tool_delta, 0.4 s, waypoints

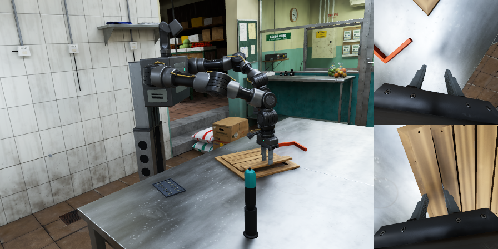R 349 529 1254, 0 100 0, -34 0 94, 38. L 445 482 1684, 0 100 -1, -76 0 65, 45. Base. Camera 588, -2 25 97, 100 7 0

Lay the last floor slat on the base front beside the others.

R500500502500500499494 L500500500 B500500500
